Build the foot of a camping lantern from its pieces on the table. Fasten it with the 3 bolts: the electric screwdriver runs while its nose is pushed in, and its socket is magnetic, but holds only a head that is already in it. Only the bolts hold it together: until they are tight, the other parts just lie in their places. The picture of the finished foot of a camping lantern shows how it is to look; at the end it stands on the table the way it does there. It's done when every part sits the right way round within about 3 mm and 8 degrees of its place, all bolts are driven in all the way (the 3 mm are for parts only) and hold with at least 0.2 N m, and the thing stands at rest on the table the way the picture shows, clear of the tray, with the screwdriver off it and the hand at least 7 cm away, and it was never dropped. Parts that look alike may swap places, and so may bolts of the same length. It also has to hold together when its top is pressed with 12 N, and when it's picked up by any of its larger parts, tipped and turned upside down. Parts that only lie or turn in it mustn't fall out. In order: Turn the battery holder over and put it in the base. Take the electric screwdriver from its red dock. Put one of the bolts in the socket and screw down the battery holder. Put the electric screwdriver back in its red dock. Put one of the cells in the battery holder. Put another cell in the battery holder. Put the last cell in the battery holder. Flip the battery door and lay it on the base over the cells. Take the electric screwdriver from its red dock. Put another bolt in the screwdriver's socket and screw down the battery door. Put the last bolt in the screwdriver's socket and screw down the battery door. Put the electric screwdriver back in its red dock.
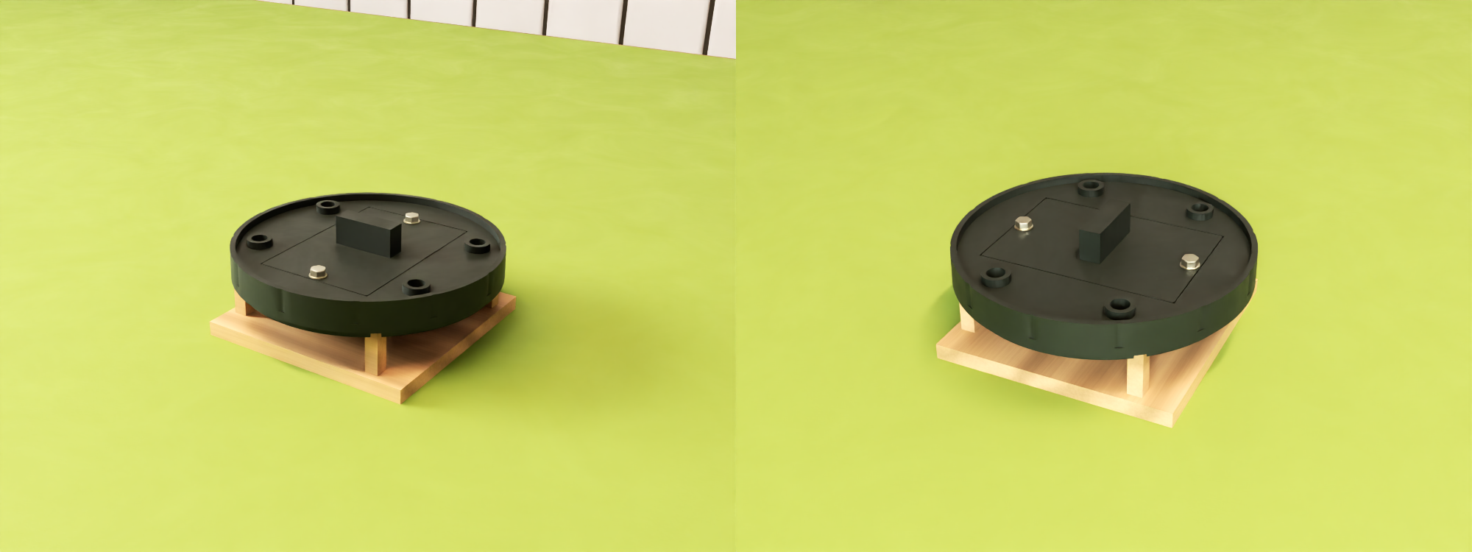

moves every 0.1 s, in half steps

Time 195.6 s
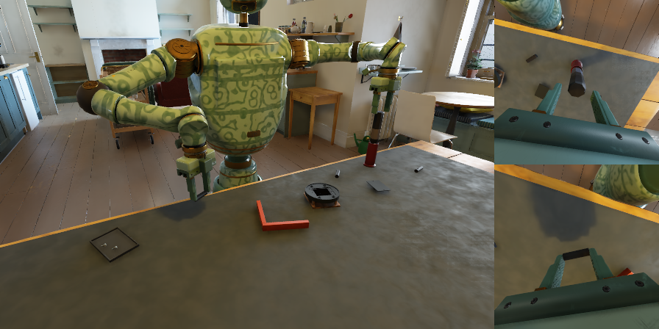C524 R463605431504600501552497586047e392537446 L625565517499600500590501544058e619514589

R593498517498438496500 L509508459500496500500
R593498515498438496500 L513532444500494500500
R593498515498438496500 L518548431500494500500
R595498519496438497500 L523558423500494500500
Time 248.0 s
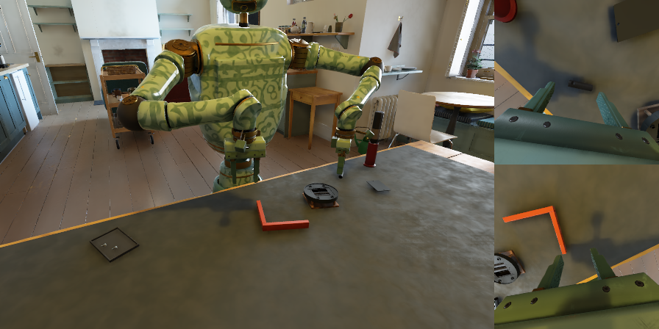C524 R494595432499600500401499488051e422544434 L585615496502600500463500407080e623528550

hold
L498498502
hold
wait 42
L500500500500500500460
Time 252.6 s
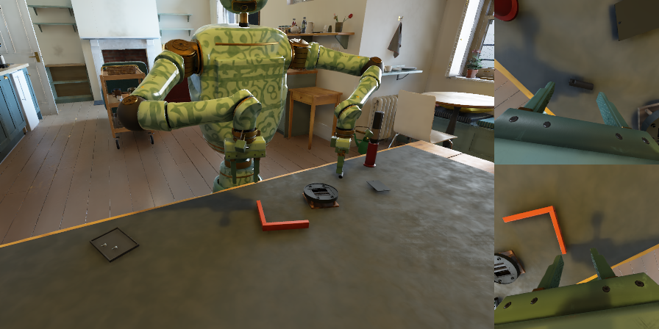C524 R494595432499600500401499488051e422544434 L585615496502600500463501407080e623528550

L500500500500500500460
L500500498500500500460
L498502498500500500478
L498504496
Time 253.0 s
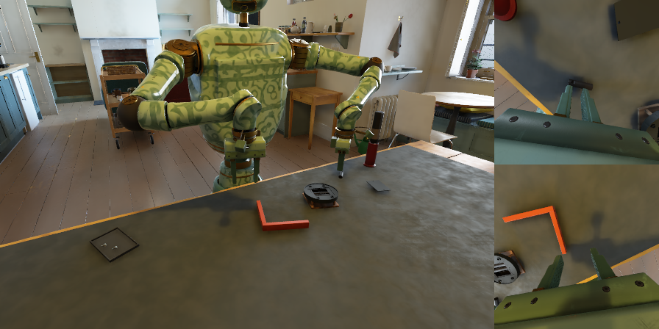C524 R494595432499600500401499488051e422544434 L585616496502600500463501407018e623529549

L500506496
L499506494
L500504496
L500504496
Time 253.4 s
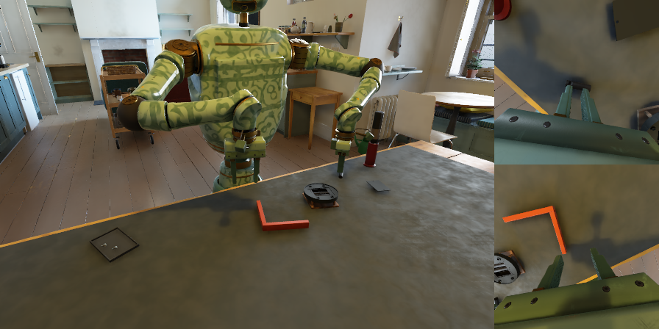C524 R494595432499600500401499488051e422544434 L585617495502600500463501407018e622529548

L500506498
L500508498
L500506500
L500506500
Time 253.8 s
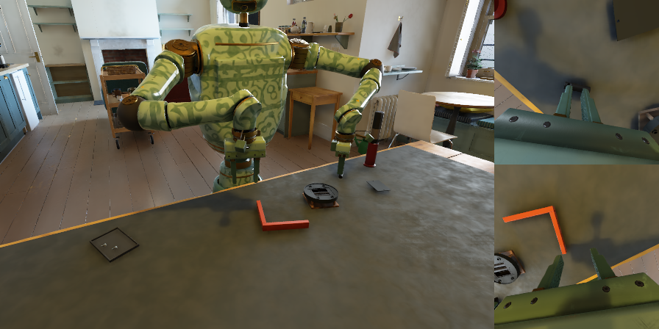C524 R494595432499600500401499488051e422544434 L585618494502600500463501407018e622530547

L506504499
L512502497
L515502494
L517502494
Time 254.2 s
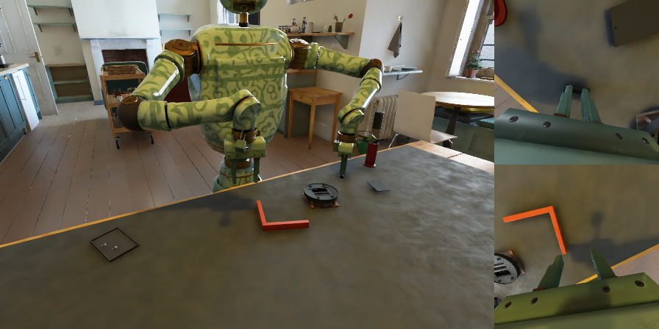C524 R494595432499600500401499488051e422544434 L587618493502600500463501407018e622530548

L516502496
L512504497
L506500499
L502496502
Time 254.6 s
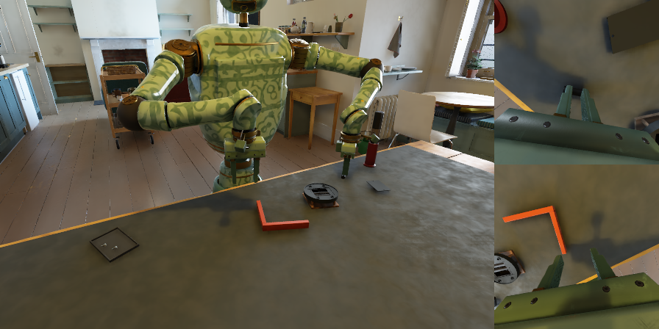C524 R494595432499600500401499488051e422544434 L589618492502600500463501407018e622530548

L499492504
L497490504
L497490504
L495492507502500500540
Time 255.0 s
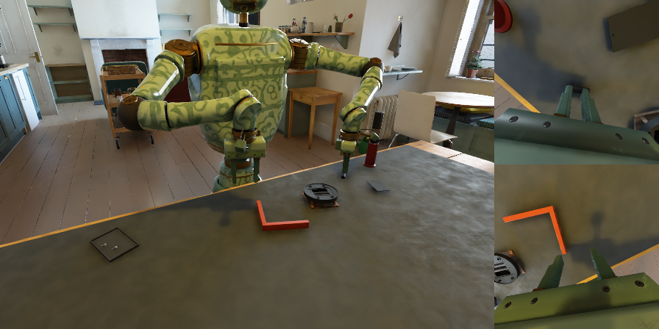C524 R494595432499600500401499488051e422544434 L589616493502600500463501407018e622529549

L493494509500500502540
L493494509500500502540
L495494509500500500529
L495494507
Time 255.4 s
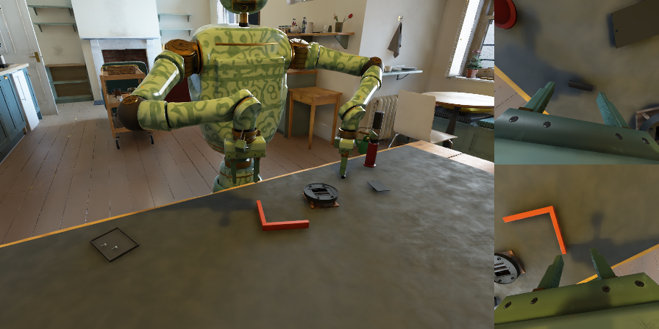C524 R494595432499600500401499488051e422544434 L587615495501600500463501407080e623528550

L497496504
hold
hold
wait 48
L500500498500500500480
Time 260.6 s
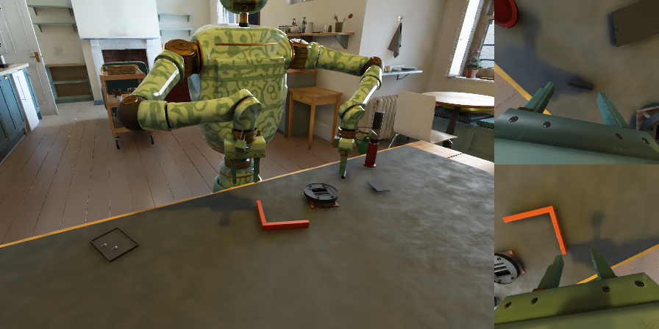C524 R494595432499600500401499488051e422544434 L587615495501600500463501407080e623528550

L503502494
L507506489
L508512487500498498500
L509514489
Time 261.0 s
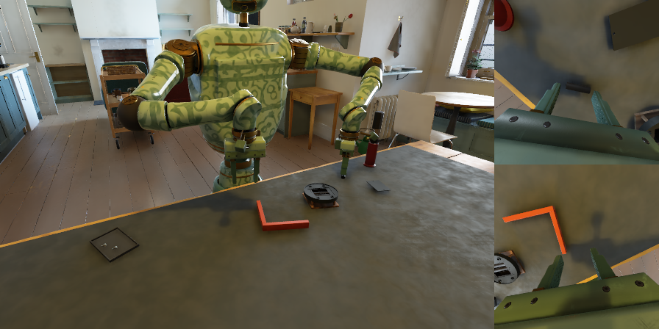C524 R494595432499600500401499488051e422544434 L589617493502600500463501407060e622529548

L503514494
L500512498
L498508502
L500504502
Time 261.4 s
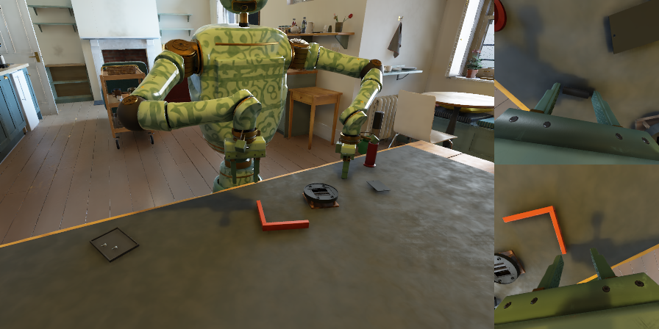C524 R494595432499600500401499488051e422544434 L589619492502600500464501407060e622530547

hold
hold
L500500500500500500484
hold
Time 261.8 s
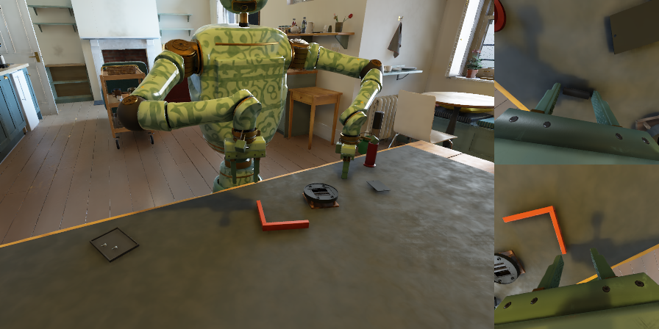C524 R494595432499600500401499488051e422544434 L589620492502600500464501407049e622531547

hold
hold
L498500502500500500494
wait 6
L500498500
L498494500500502500500
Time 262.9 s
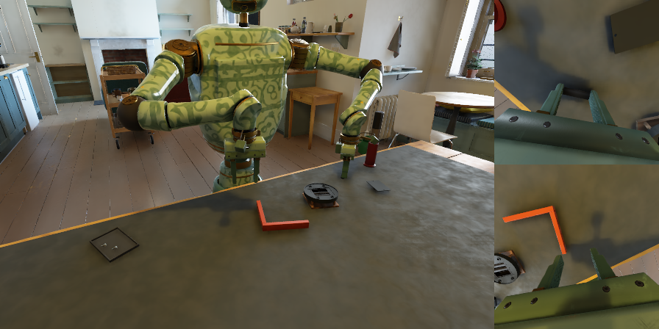C524 R494595432499600500401499488051e422544434 L589620493502600501463501407049e622531547

L495484495500506500500
L490470487500514498500
L483458476500522498500
L471452463501530496500
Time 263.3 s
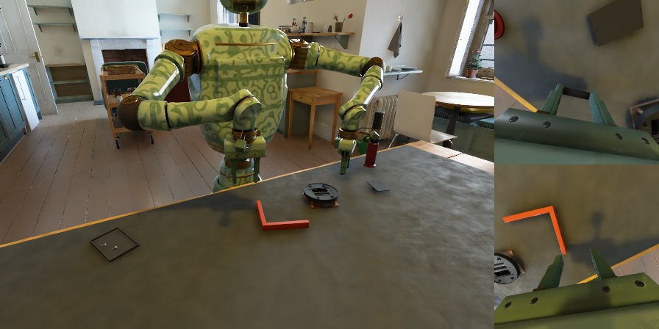C524 R494595432499600500401499488051e422544434 L586613489503600500452502412049e622528545

L462452452501540496500e488476437
L452462441503546496500
L445472432503550496500
L442480424503550496500
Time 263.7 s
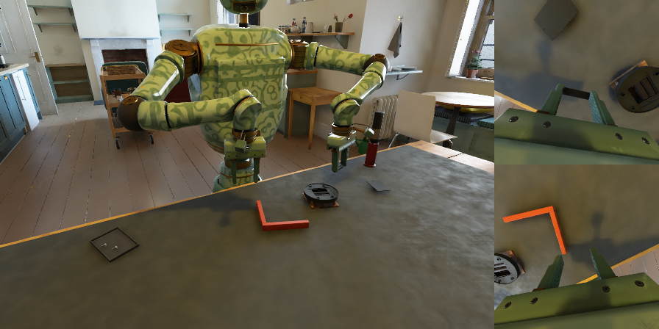C524 R494595432499600500401499488051e422544434 L576605476507600501425506434049e618525529

L442488422503550496500
L439496429503550496500
L438502435501546496500
L440508441501542496500
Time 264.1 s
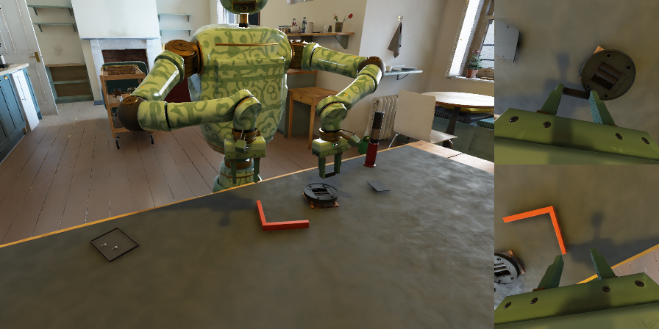C524 R494595432499600500401499488051e422544434 L563605461511599501407510465049e606526511

L449514450501538496500
L463518462502530498500
L476514473502520498500
L486510484500512500500
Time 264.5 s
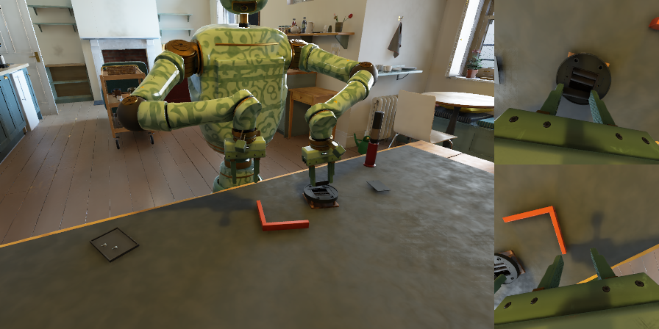C524 R494595432499600500401499488051e422544434 L556608453513599501402513485049e596530502

L493506491500508500500
hold
hold
hold
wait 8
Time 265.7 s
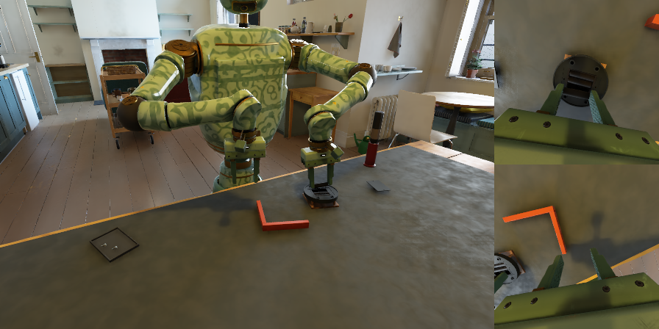C524 R494595432499600500401499488051e422544434 L555609452513599501402513487049e595531501

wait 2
L498502500
L498506500
L498508502
L498508502
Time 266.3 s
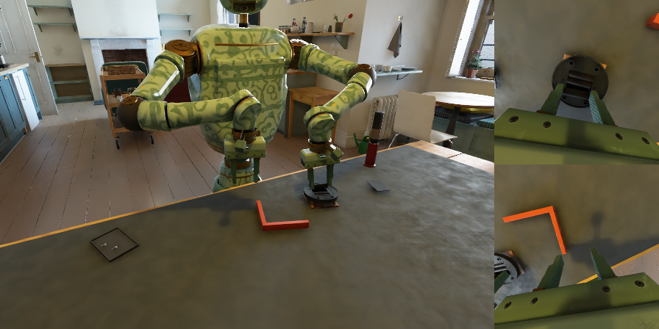C524 R494595432499600500401499488051e422544434 L555610452513599501402513487049e595531501

L500506502
L500506502
L498506502
L496504502
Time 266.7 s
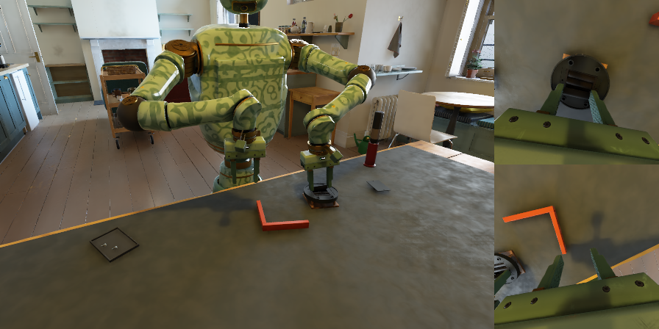C524 R494595432499600500401499488051e422544434 L555612452513599501402513487049e595532501

L496502502
L496500500
L496500500
L496502500499500504500
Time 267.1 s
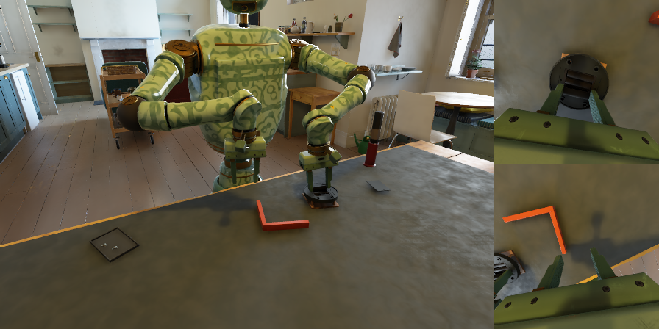C524 R494595432499600500401499488051e422544434 L554612452513599501402513487049e594533501

L496502500499500508500
L498502500499500510500
L500504500497500510500
L500504502497500510500
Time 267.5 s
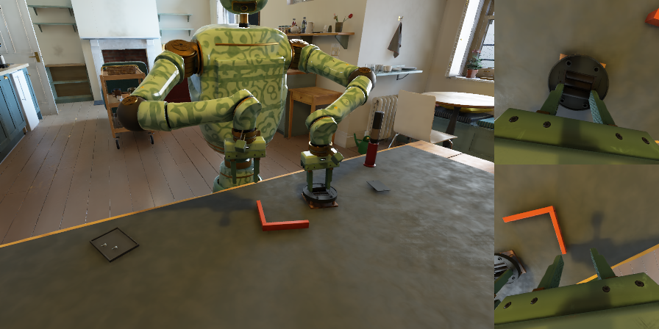C524 R494595432499600500401499488051e422544434 L554613452506600499401506487049e596534503

L500502502499500510500
L502502502
L502502500500500502500
L500502500
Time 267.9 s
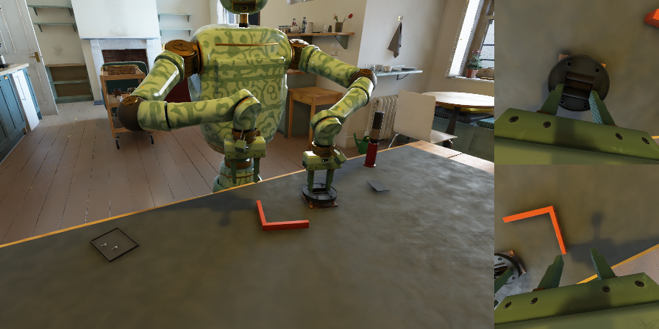C524 R494595432499600500401499488051e422544434 L554614452501600499401501487049e598536505

hold
hold
L498498500
hold
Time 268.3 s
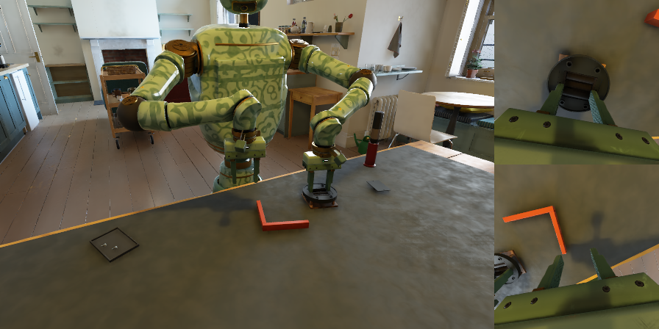C524 R494595432499600500401499488051e422544434 L554614452501600499401501487049e598536505

hold
L500500502500500500514
L500500502500500500503
hold
L500498500
hold
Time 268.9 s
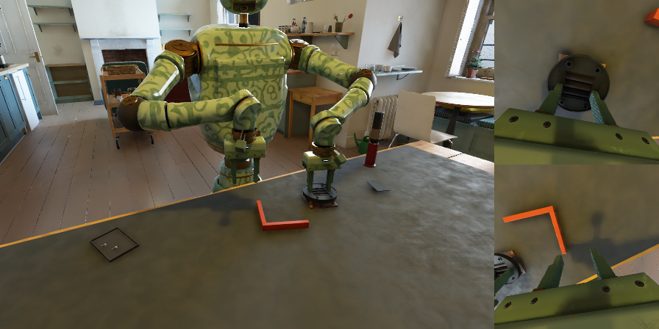C524 R494595432499600500401499488051e422544434 L554614452501600499401501487052e598536505

hold
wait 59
L498498502
L500494502
L502492502
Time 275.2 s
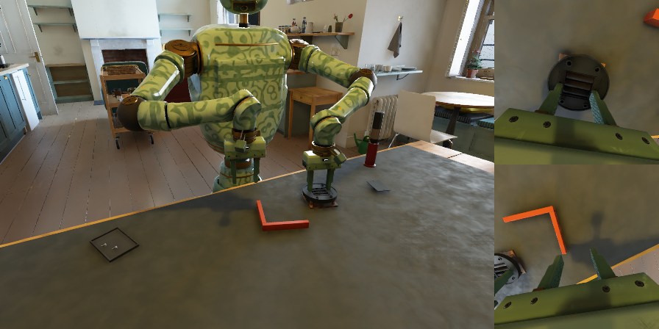C524 R494595432499600500401499488051e422544434 L554613452501600499401501487052e598535505

L502490502498500500500
L504486501494500501524
L521484504486498500500
L539484507477498497500
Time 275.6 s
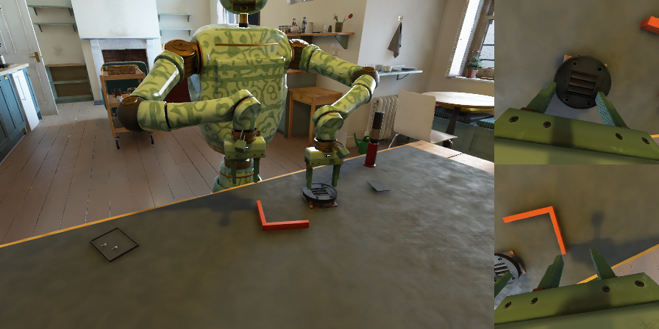C524 R494595432499600500401499488051e422544434 L557610453502600492401501486076e601534508

L558484511467498496500
L570482516461498495500
L583486520461500495500
L594492525467500496500
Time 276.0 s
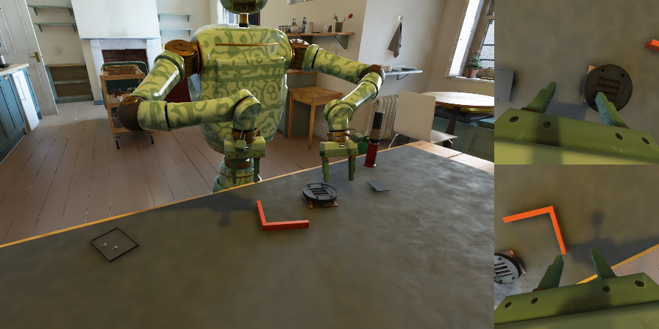C524 R494595432499600500401499488051e422544434 L573607456506594465401501485076e614534525

L596498528477500497500
L595500533486500498500
L592500529
L588502525e517478556
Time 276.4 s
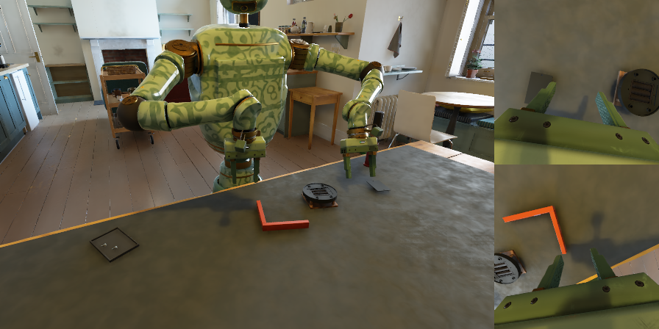C524 R494595432499600500401499488051e422544434 L594607463507590457401500485076e621532544

L579508522
L571514519
L555520517
L540520515
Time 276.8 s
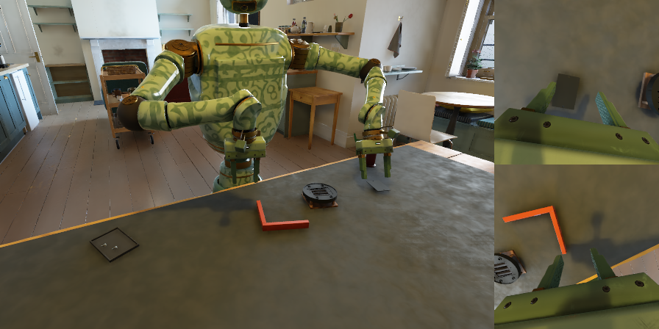C524 R494595432499600500401499488051e422544434 L607611467507590457401500485076e623530552

L526514511
L517508508
L509504505
hold
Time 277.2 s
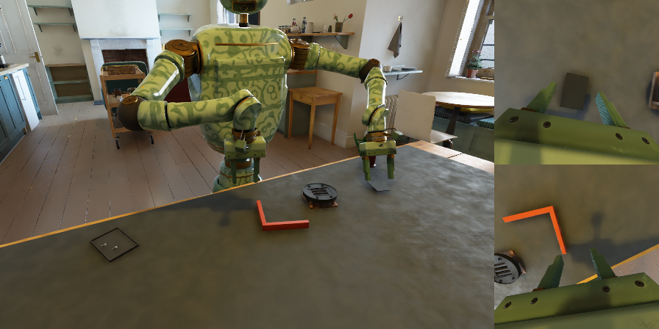C524 R494595432499600500401499488051e422544434 L611613468507590457401500485076e623531554

hold
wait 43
L500500500500500500487
L500506502
L500512504
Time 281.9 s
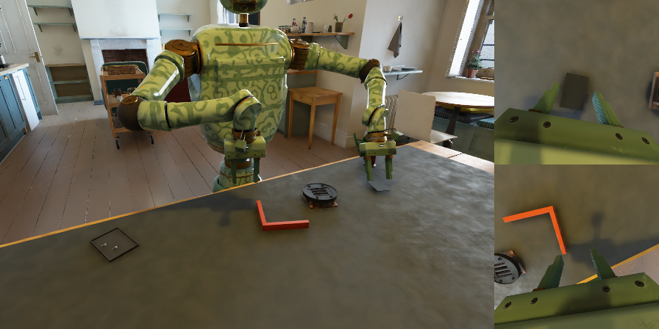C524 R494595432499600500401499488051e422544434 L611613468507590457401500485063e623531554

L500518504498498500500
L500522504
L500520504
L500516504
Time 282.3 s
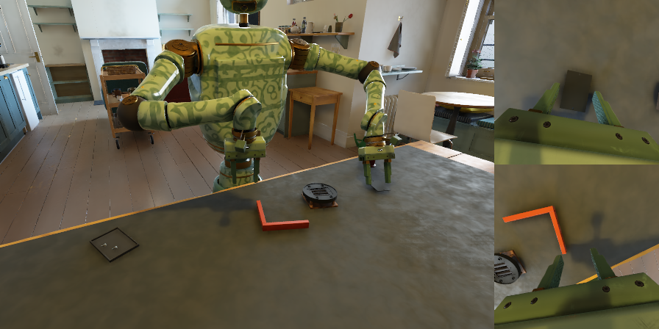C524 R494595432499600500401499488051e422544434 L611618469507590457401500484063e622533553

L498512502
L500510500
hold
hold
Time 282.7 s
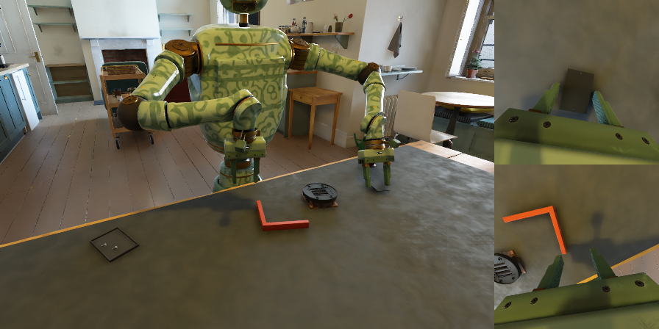C524 R494595432499600500401499488051e422544434 L611620469507590457401500484063e622534553

L498498500500500500460
L498498500500500500460
L498500500500500500460
L500500500500500500490
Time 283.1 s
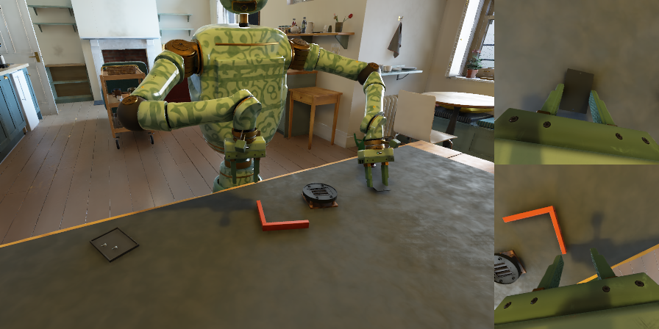C524 R494595432499600500401499488051e422544434 L611620469507590457401500484048e622534553

L500500502500500500490
L500500502500500500490
hold
hold
hold
hold
hold
hold
hold
hold
hold
hold
hold
L500500500
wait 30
R500500500500500500488
R502498502501498496500 L500496500
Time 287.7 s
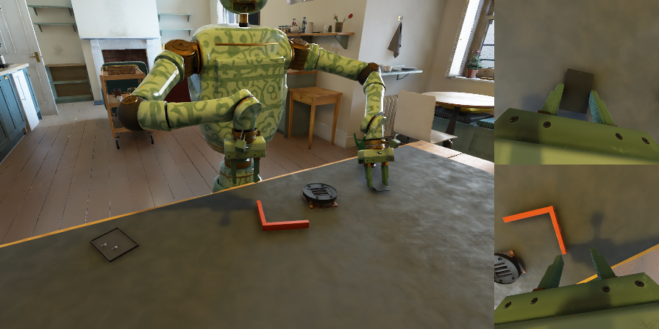C524 R494595432499600500401499488043e422544434 L611620469507590457401500484048e622534553

R504494501503496492500 L498492500500498502500
R510488501506490483500 L492478499499494508500
R516482502509486473500 L486464498496490515500
R523474503511482462500 L477448493495484525500
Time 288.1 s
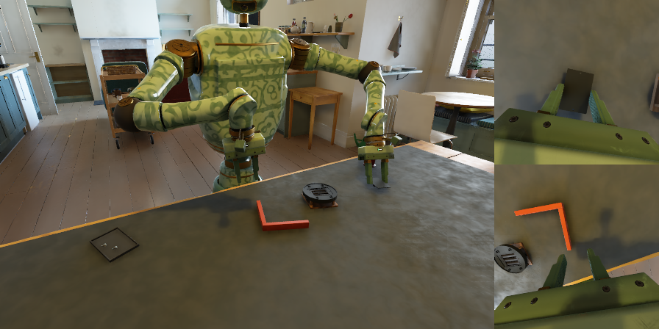C524 R496593432511599505402512482039e418546436 L609616468504590456402494480048e622532554

R529466503514476454500 L469434490492478535500
R531462502514474448500 L456428485491472543500
R532462502513474444500 L447430482492470549500
R532460502511474442500 L439440479494470553500
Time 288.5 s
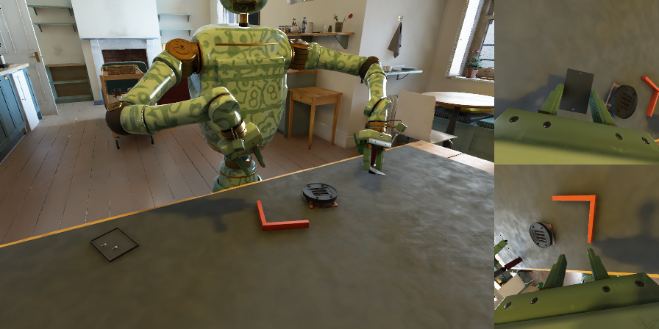C524 R503585433544588520418548468039e410550441 L600601465486585450414464463048e623528558

R530458500509476442500 L431450478495470555500
R528456501507480441500 L422460475499470555500e499498490
R529454503505482439500 L416464474501472556500
R529456505505484441500e506552535 L412468473503476556500
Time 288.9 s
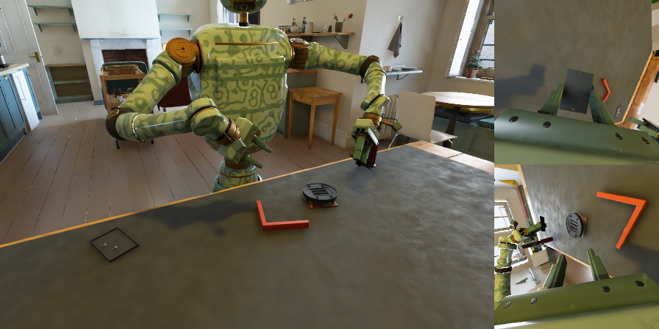C524 R509576433572561533452578460039e406556448 L584592460465575443446435447048e623528557

R529462507503486443500 L410470471507478558500
R527470509502488451500 L410470469509478557500
R528476511502492464500 L412468471511480557500
R526486511501496476500 L412470471513484559500e489524461
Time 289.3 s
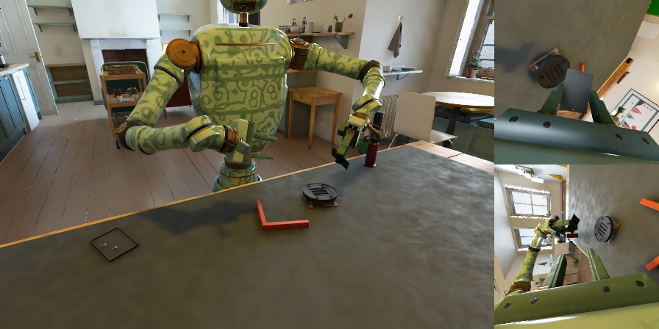C524 R515569434586532541486590459039e410567454 L565585453446559440486424437048e622533550

R523494509500498486500 L412472471515486559500
R517500508 L414470472517488556500
R511500507 L417466478519490556500
R505500505 L417466480521492556500
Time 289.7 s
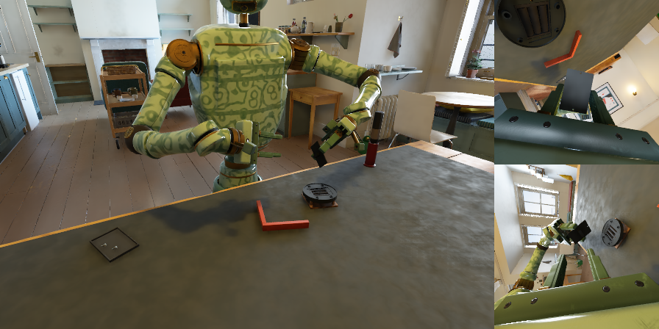C524 R519569436587527541492591459039e414569455 L547578447430540441524436427048e618540542

L415468478523496556500
L425474479520498548500
L441478483517498540500
L460482487512498529500
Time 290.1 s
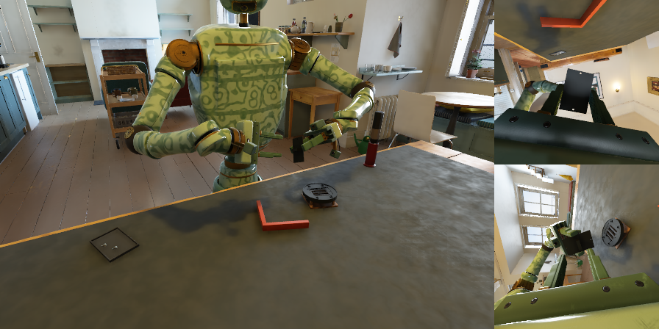C524 R519569436587527541492591459039e414570455 L531573442420522444545461420048e611551535

L475488493506498517500
L485494496503498510500
hold
hold
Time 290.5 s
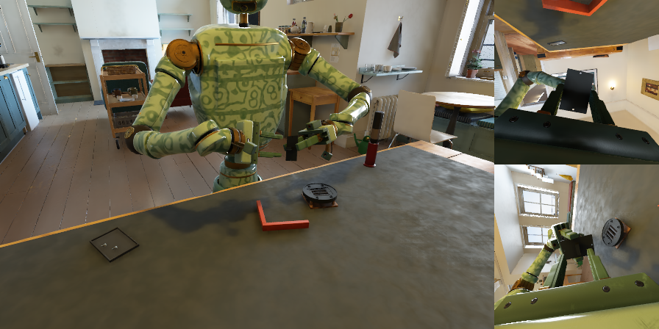C524 R519569436587527541492591459039e414570455 L527571441419516444549468419048e609554534

hold
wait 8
R502500502500498500480
R507502505
R513506510500500498500
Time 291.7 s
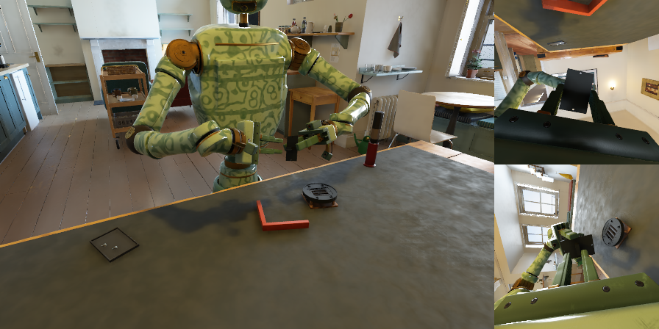C524 R520569436587527542492591459019e415570455 L527571441419517444549467419048e609554534

R520508514
R522510513
R519508510
R517506508
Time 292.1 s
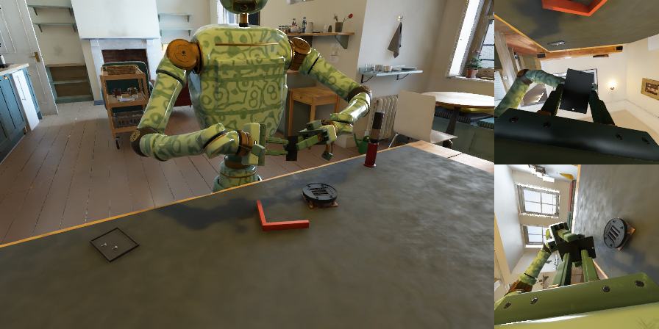C524 R524571439587526542493591459019e418572456 L528571441419517444549467419048e609554534

R515502508
R513502506
R509500505
R504500503
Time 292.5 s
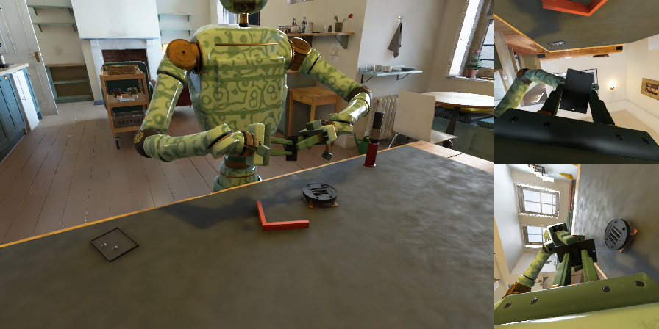C524 R527572440587526542493591459019e420573456 L528571441419517444549467419048e609554534

hold
hold
R498498500500500500480
hold
